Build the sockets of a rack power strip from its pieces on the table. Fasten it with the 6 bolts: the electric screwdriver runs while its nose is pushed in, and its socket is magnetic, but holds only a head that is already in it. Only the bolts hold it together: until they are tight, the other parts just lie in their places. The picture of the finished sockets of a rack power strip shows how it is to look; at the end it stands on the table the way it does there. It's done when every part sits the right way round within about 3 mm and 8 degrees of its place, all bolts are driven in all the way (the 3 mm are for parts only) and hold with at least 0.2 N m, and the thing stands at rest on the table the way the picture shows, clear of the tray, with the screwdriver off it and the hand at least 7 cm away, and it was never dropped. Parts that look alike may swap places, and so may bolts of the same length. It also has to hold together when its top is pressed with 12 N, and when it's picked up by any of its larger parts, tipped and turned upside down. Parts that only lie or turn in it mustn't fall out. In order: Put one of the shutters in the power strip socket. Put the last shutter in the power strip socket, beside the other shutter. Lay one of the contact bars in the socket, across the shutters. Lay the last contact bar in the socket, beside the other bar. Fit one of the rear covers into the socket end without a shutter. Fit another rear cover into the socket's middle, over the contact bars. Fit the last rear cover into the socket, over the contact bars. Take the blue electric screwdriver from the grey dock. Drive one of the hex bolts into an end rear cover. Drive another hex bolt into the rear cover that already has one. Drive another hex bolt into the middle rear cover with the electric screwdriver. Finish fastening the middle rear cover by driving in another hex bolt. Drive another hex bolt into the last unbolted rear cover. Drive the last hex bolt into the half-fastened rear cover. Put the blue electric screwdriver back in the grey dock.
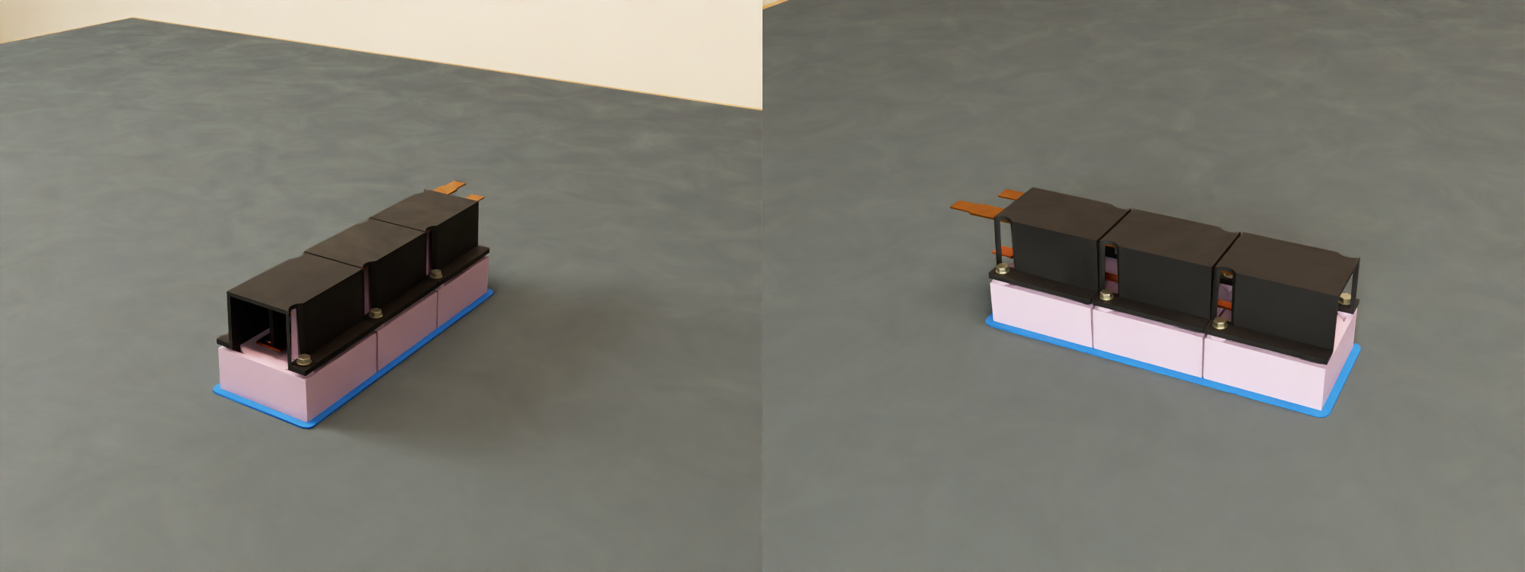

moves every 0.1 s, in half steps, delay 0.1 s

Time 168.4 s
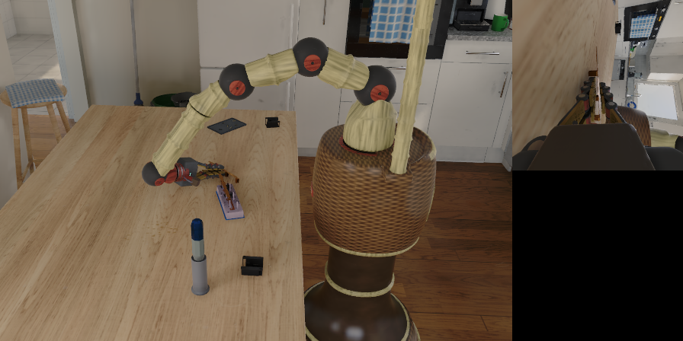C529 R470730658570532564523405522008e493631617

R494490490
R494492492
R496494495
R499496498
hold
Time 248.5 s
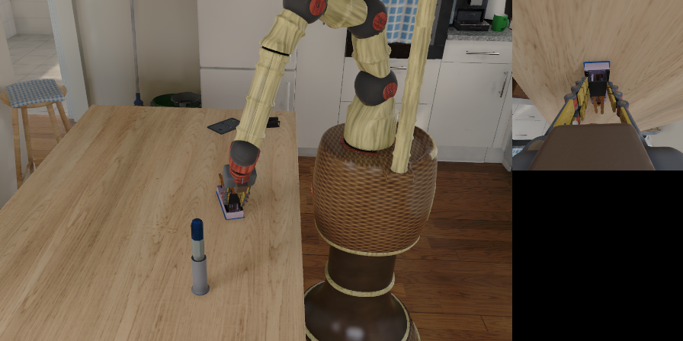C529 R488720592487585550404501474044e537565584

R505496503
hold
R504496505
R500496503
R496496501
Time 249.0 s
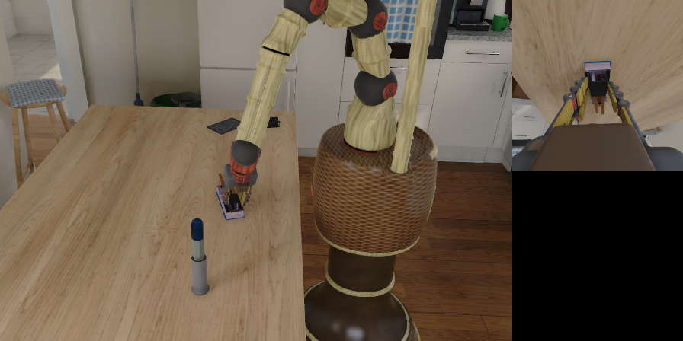C529 R489720592487585550404501473040e537565584

R496496498
R500496497
R507498499
R510498502
R508498504
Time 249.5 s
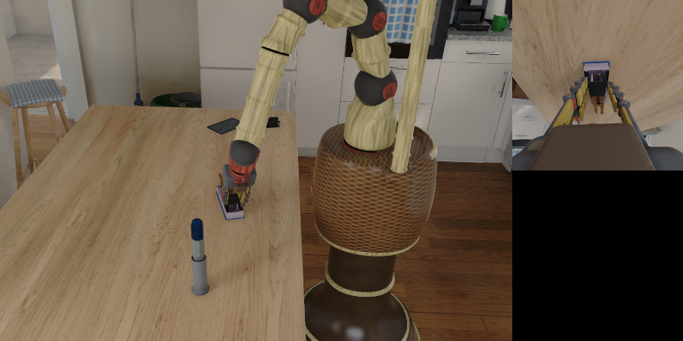C529 R489720591487585550404501474040e537565584

R504498505
R498498504
R494496502
hold
R500496500
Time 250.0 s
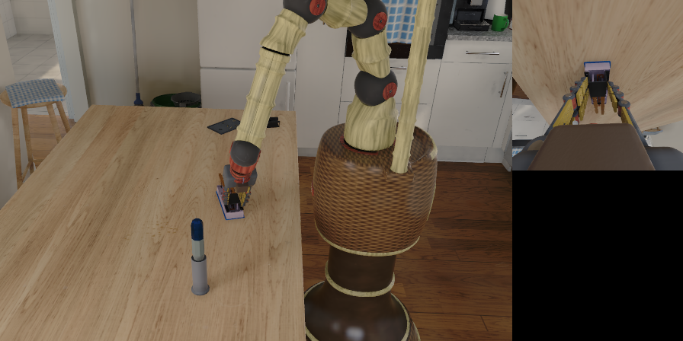C529 R488720592487585550404501474040e537565584

R504496499
R506496500
hold
hold
R501496502500500500496
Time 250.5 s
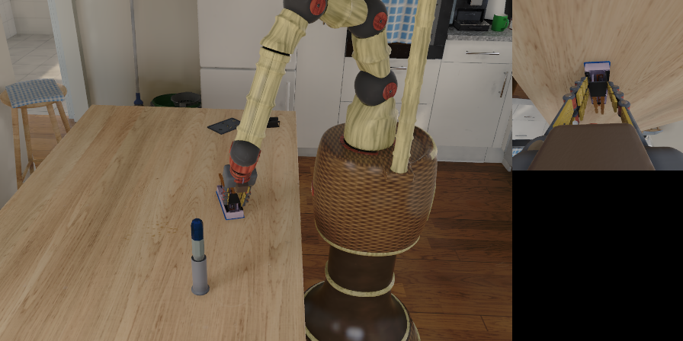C529 R489720591487585550404501474040e537565584

hold
hold
R503498503500500500506
hold
R501496502500500500508
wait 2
R503498503
hold
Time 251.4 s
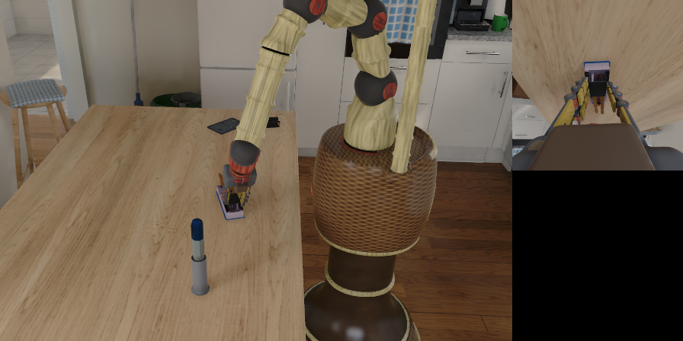C529 R489720591488585551404502474037e537565584

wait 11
R501496502500500500514
R501496502500500500503
R503498500
R505498503
hold
hold
hold
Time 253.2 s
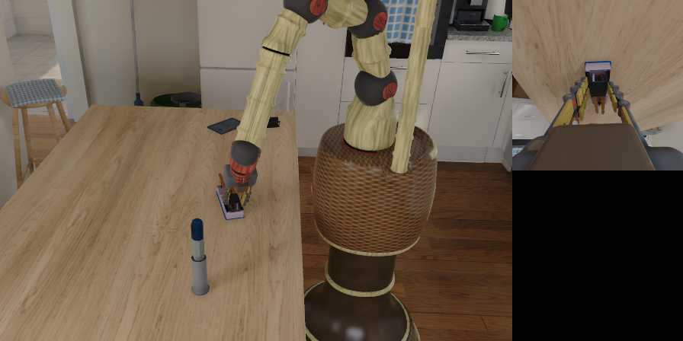C529 R489720592488585551404502474040e537565584

R496498501
R493498501
R494496500
R502496499
R508496501
R511496504
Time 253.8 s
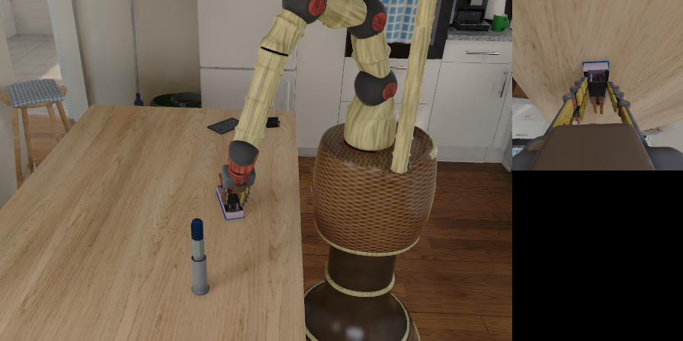C529 R488720591488585551404502474040e537565584

R508496506
R502498506
R497498503
R496498498
hold
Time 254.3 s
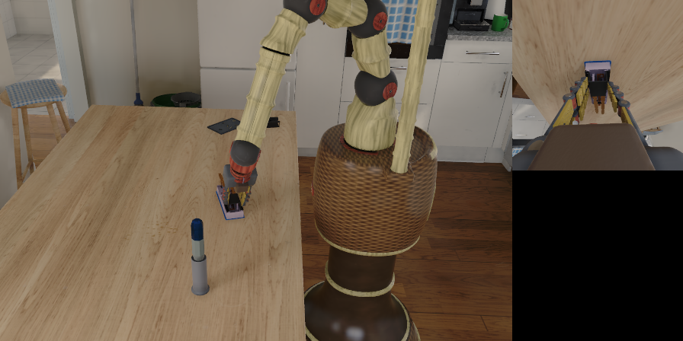C529 R488720592488585551404502474040e537565584

R501498502
R503498503
R505498503
hold
hold
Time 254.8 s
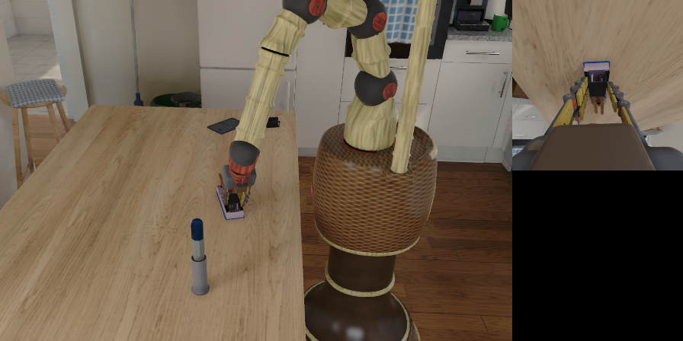C529 R489720592488585551404502474040e537565584

R501496502500500500496
hold
hold
R501496502500500500506
R501496502498500501508
hold
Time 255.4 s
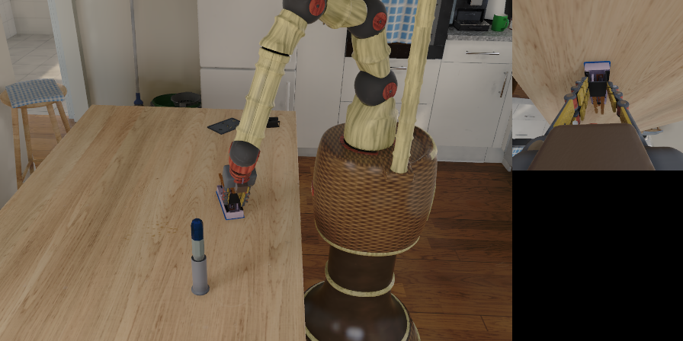C529 R488720592488585551404502474037e537565584

R503498503500500500500
hold
hold
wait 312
R503496500
R503496497
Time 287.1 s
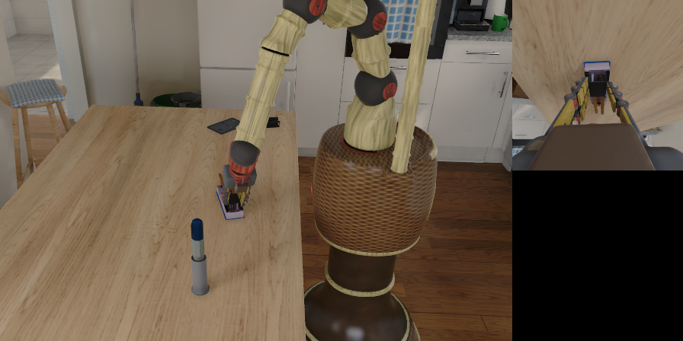C529 R488720592488585551404502474037e537565584

hold
R502496499
hold
hold
hold
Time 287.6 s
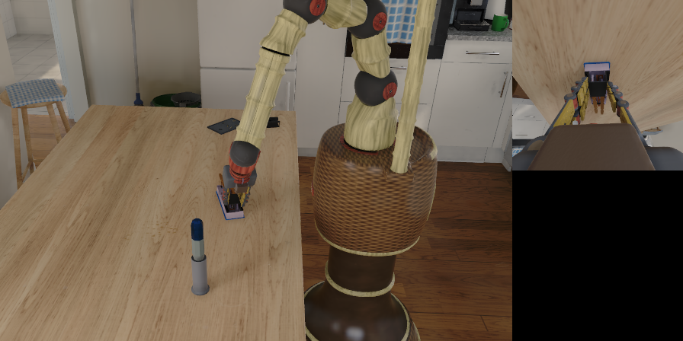C529 R489720591488585551404502474037e537565583

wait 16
R501498502500500500515
R501498502500500500513
hold
hold
R503496503
hold
hold
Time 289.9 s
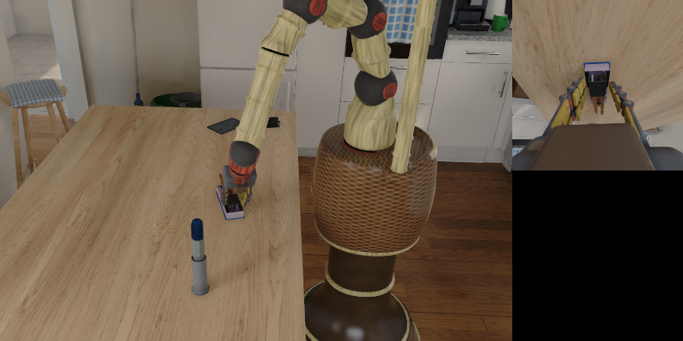C529 R489720591488585551404502474050e537565583

R503492500
R503488500
R504478502
R503472503
R501468502
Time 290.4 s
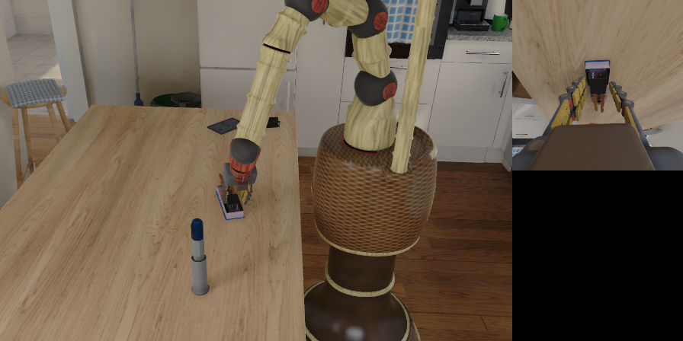C529 R489717591488585551404502473050e539562584

R501468502
R501476502
R500484503
hold
hold
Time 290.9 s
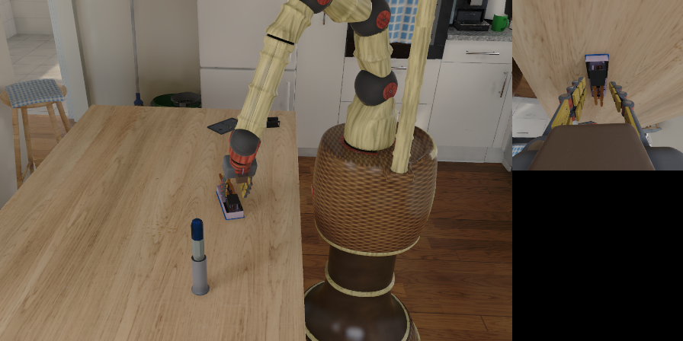C529 R489712591488585551404502474050e541559586

hold
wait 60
R501496502500500500518
R502488496
R501480489497502500500
R499466477496506501500
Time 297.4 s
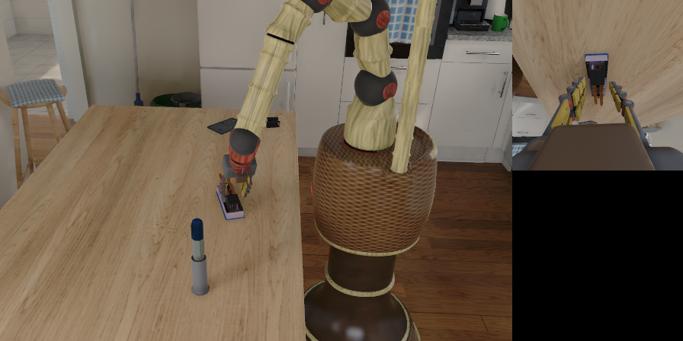C529 R488710590488586550403502474050e542558586

R497452469494510500500
R494436458493514498500
R493428451493516498500
R494424440490516498500
R496426433490518498500
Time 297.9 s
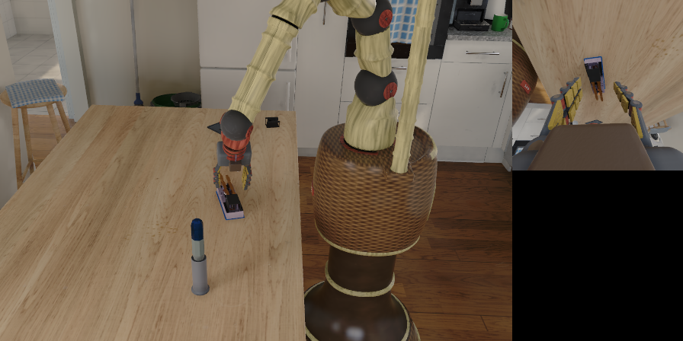C529 R487694578494589546401501486068e547550587

R495432429489520499500
R493442427489522499500
R491448424489522499500
R489450422486524499500
R490454420484524500500
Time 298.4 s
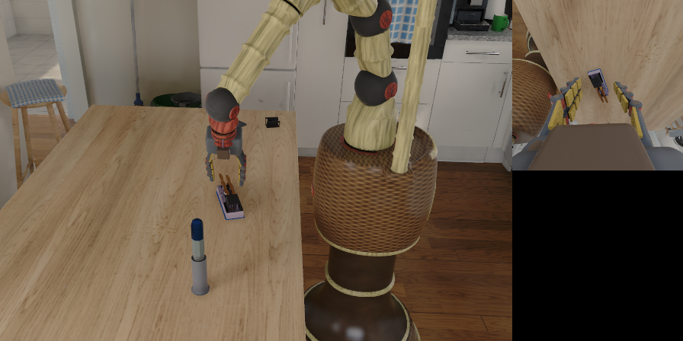C529 R484679557503593537400501505068e549548585

R491460418486524502500
R493466417486524502500
R491470416486526502500
R493476414485526504500
R496482412485526504500
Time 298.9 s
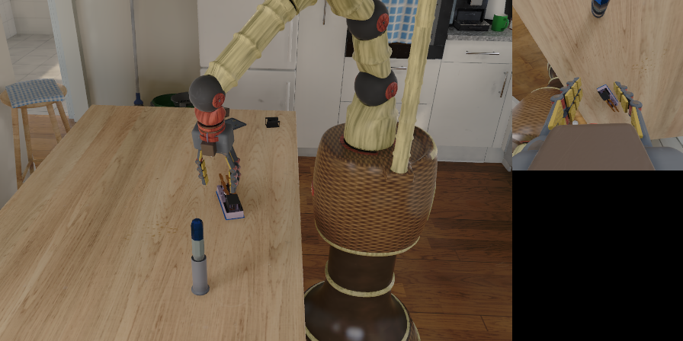C529 R481671535508597524404501528068e547549580

R496488409485526504500
R491492408485526504500
R488496408485526507500
R488500411485526507500
R493504414485526507500
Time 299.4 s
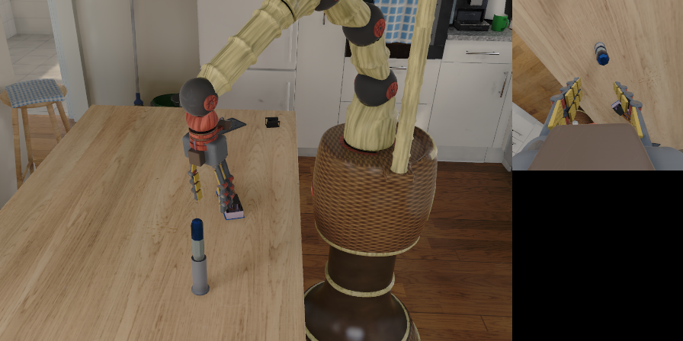C529 R479670510507599510413501550068e544555571

R496508417486524509500
R496514417488526510500
R494518416488526510500
R494524416488524510500
R494530416488524510500
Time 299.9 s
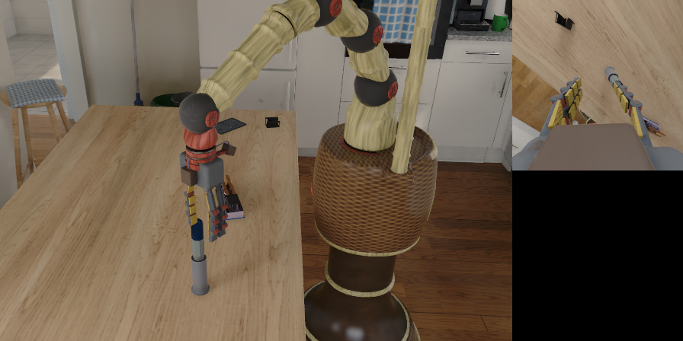C529 R477674487500600499427501568068e543563561

R494536419488524510500
R492542423489524512500
R494546424490522513500
R496550424491522511500
R497556429491520511500
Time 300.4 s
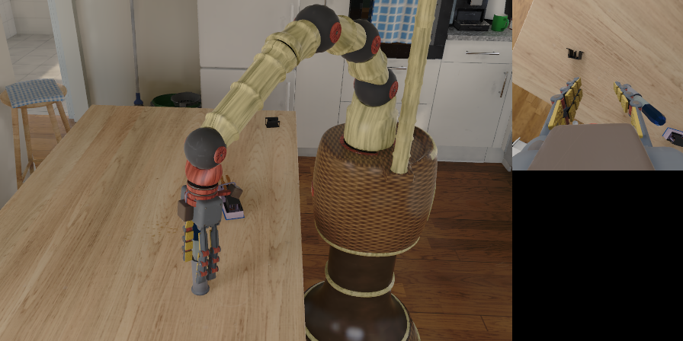C529 R475686466490599493443501582068e542576549

R498562436493518511500
R498566439493518511500
R500570438493516511500
R500568445495514510500
R499560456494512508500
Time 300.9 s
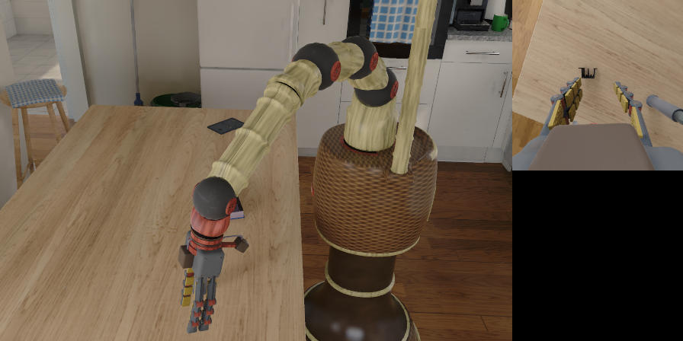C529 R474704449481598491457500590068e542596537

R501542470495508507500
R500526484497506505500
R499512493
hold
hold
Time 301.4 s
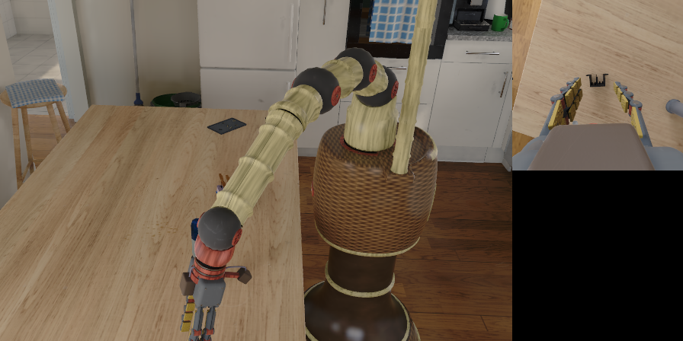C529 R474712443478597490462501592068e543604533

hold
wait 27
R503496503498500501492
R503496503497500505500
R505496503496500511500
R510500505492500522500
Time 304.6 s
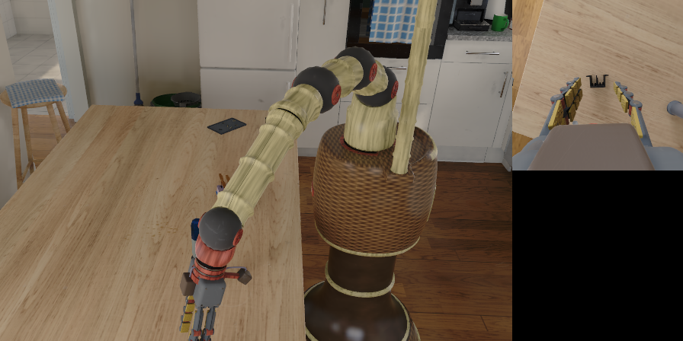C529 R473712443475596488462501592068e544602534

R514506507487500532500
R515510511485500539500
R515512511484500543500e548522514
R513516510482500544500
R515518508482500544500e551570523
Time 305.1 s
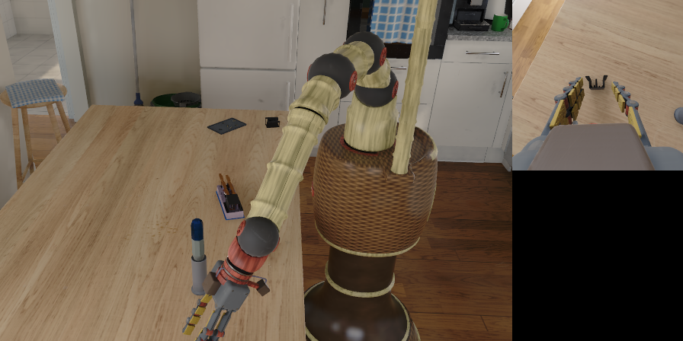C529 R476715445447582478461500592060e556600538

R511510504482498544500
R510518505484498540500
R503514497484500537492
R500520497488500526500
R494524500493500516500
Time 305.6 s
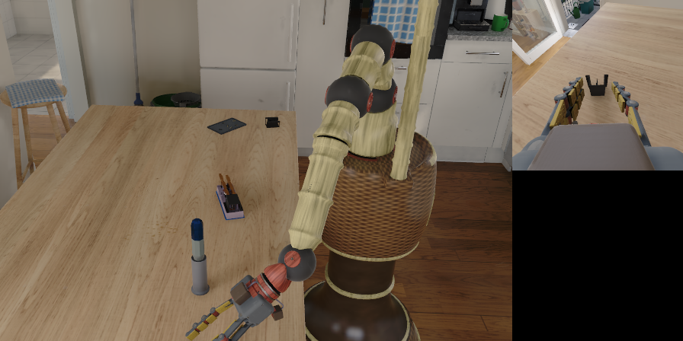C529 R478720445423555467461500592060e565618543

R490516498
R492512499
R493504498
R498504501498500501479
R501500502
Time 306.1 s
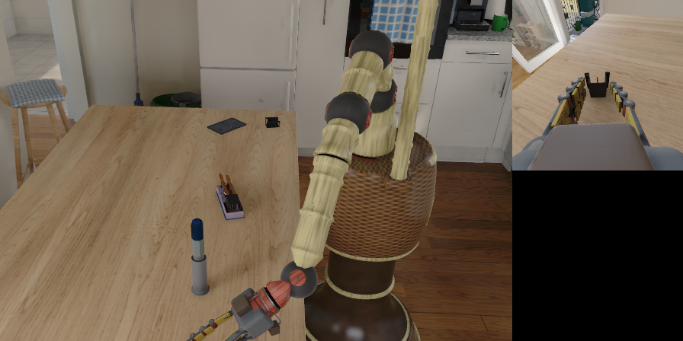C529 R476724444421551466461500592051e564624542

hold
hold
hold
hold
R500494503500500500490
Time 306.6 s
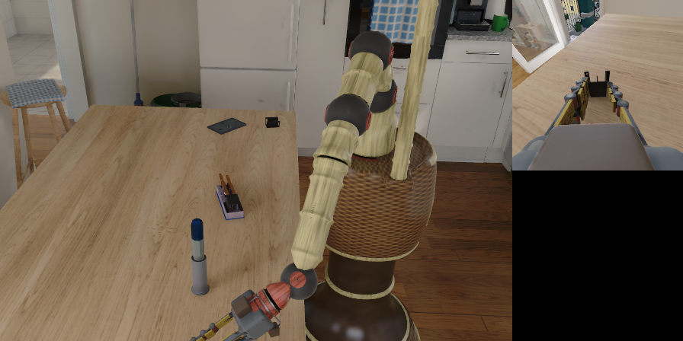C529 R476725444421550466461501592037e564624542

hold
hold
R503496503
hold
hold
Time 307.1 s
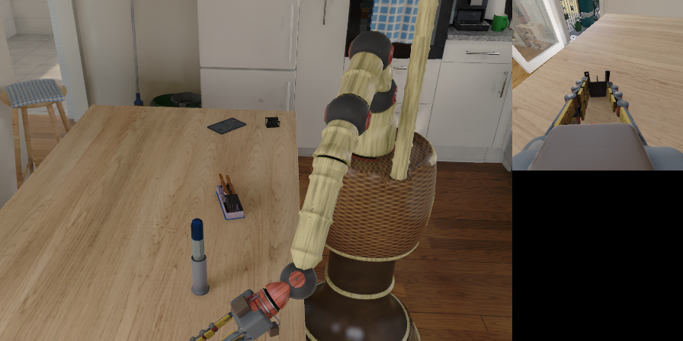C529 R475725444421551466461501592036e564624542

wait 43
R503490500
R503482500
R501470502
R502460506502500499500
R500444513502502496500
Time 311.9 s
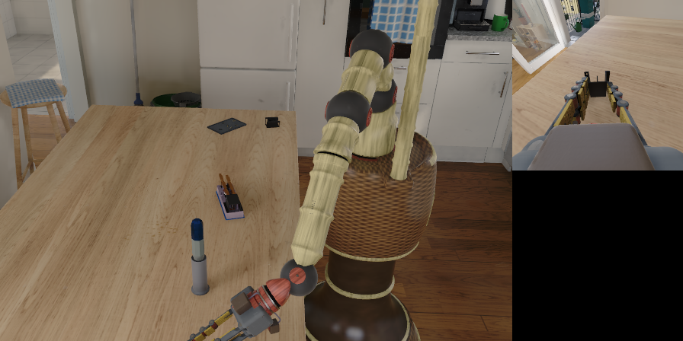C529 R475720444421551466461500592036e564620543

R498430520500506494500
R499420530502510493500
R503414537505514490500
R502408543505516488500
R499408545506516485500
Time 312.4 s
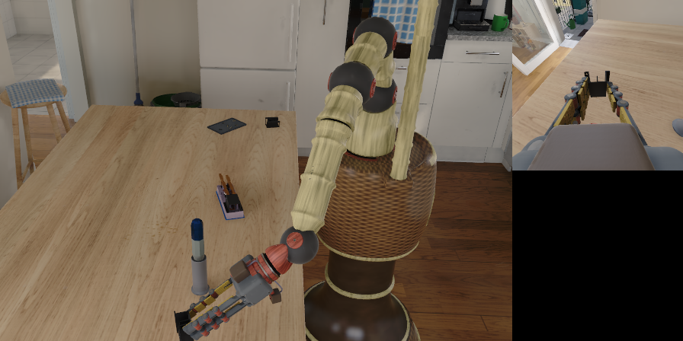C529 R476700452422557474468501595036e565600548

R497410549506518485500
R498412554504520483500
R498416559503522482500
R496418564504522481500
R496426569505524478500
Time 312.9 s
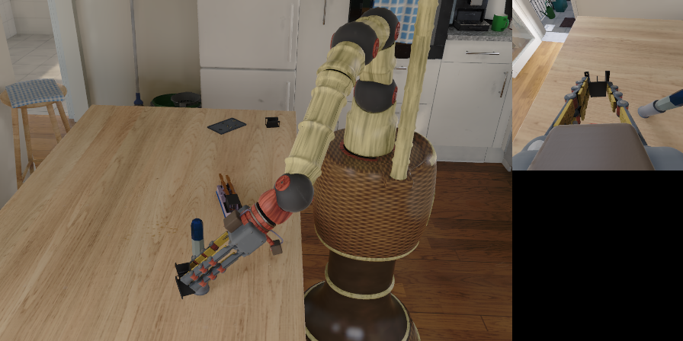C529 R474678466429569488485502599036e565580556

R498432575503526476500
R498438578502528475500
R495440580501528476500
R492444583499528474500
R491448586498528473500
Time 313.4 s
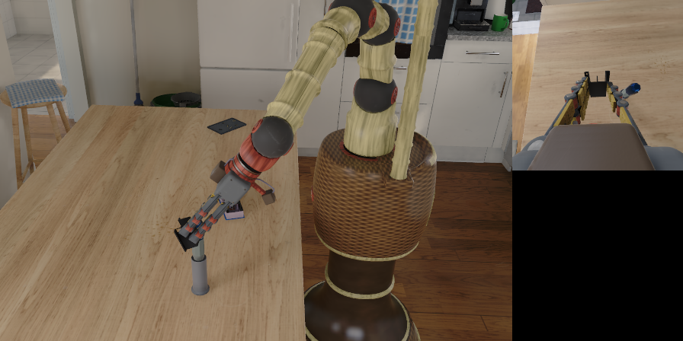C529 R473663487445583503509502600036e563566567

R488454588497530471500
R491462594497532471500
R492470599494532471500
R493476603492532472500
R491484604490532472500
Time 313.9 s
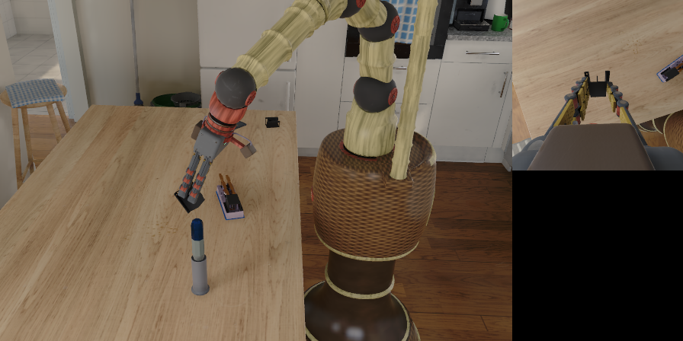C529 R471655511469595509536502593036e558557579

R494490602488532473500
R496498600487532475500
R499506601487532475500
R500514602485530476500
R500520602483530477500
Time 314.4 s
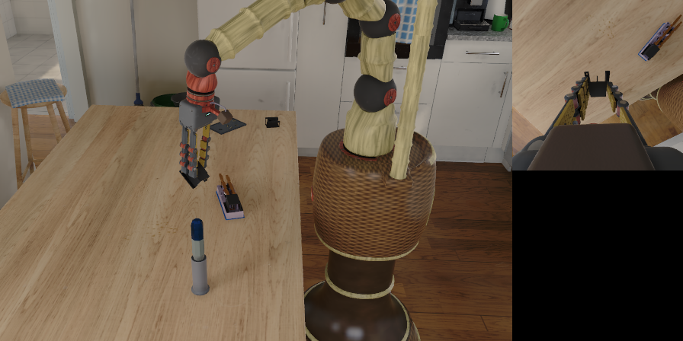C529 R470657538494600501561503579036e555553593

R500524599482530479500
R500528597482528481500
R501536594483528483500
R501544594483526483500
R497552589483526486500
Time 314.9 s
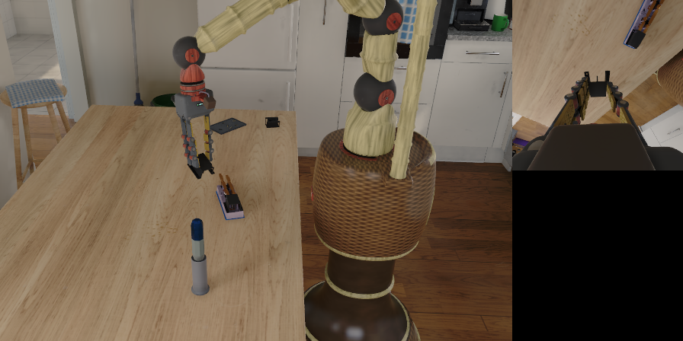C529 R470666563510598483580502560036e551552606

R494558586483524489500
R497560581484522490500
R501562572482522491500
R501570567484520493500
R503576563486518493500
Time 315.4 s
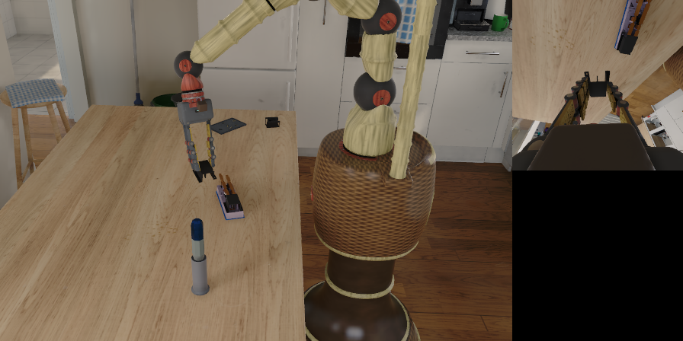C529 R469684583514592465591502542036e543558617

R501580557488516495500
R499580551489516496500e459554532
R500576547490514498500
R505566540490512498500
R502542530493508501500
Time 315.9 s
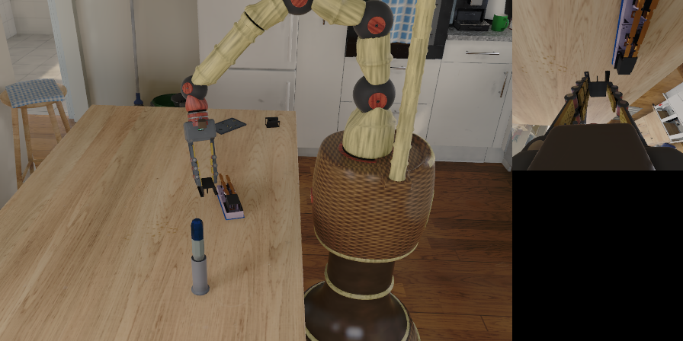C529 R469705595512587453596502529036e534570625

R504528520497504500500
R503510510500502500500
hold
hold
hold
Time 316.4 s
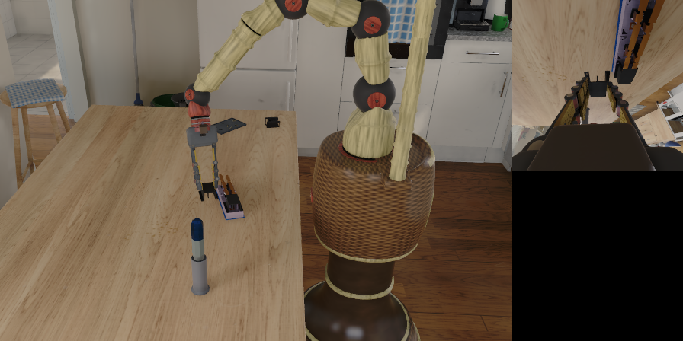C529 R469709598512587452596502527036e532572627

R501498502497500500500
hold
hold
hold
hold
hold
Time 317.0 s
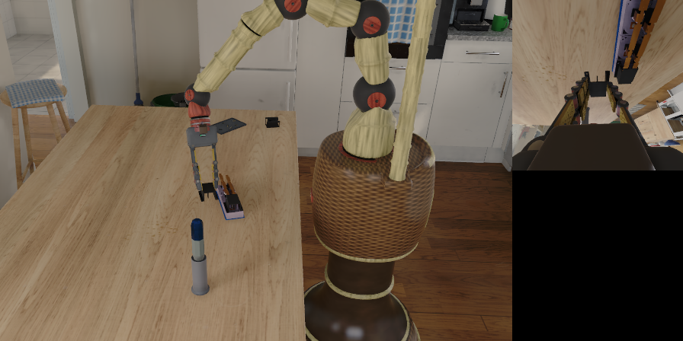C529 R469709598512586451596502527036e532572627

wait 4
R503496503
R508498509500500497500
R513498515499500496500
R522500526499500493500
R530502535498500491500
R539502546498500488500
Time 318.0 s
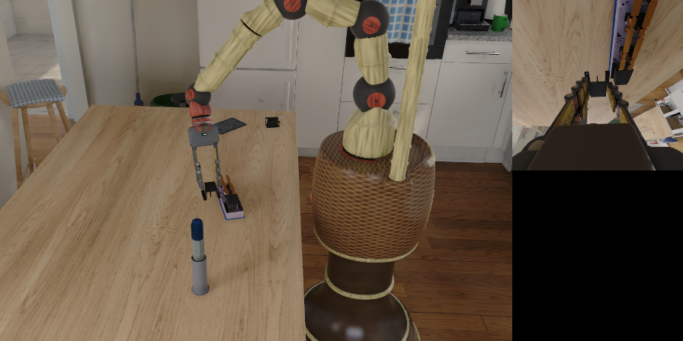C529 R472710601515585450596498526036e532573630

R542502553498500486500
R538500549498500486500
R534500540498500488500
R526498528499500490500
R520498517499500493500
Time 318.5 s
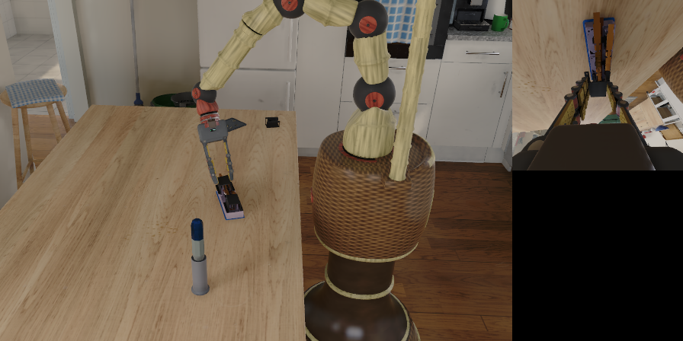C529 R482710613524582448596488526036e531574636

R509498508
hold
R501498502
hold
hold
hold
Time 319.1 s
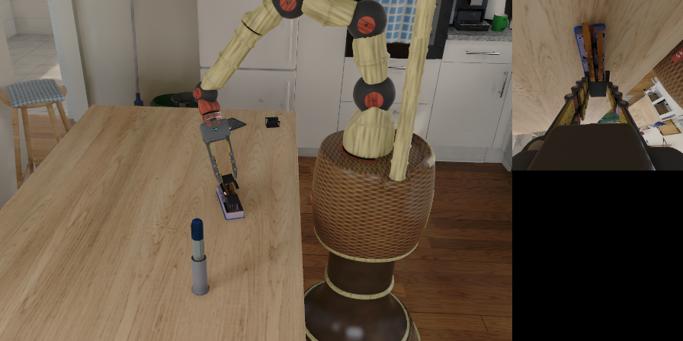C529 R483711615526581448596486526036e531574637

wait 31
R502500499
R500504500
R500508500501498502500
R498508501
R500506500
R501504502
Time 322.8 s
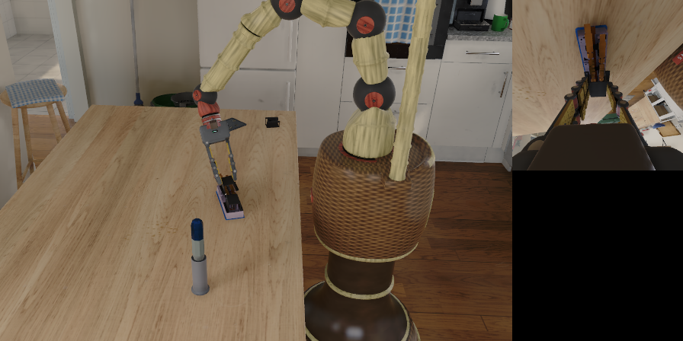C529 R483713614526582449595486527036e530575636

R501502502
hold
R503498503
R504496502
R504496502
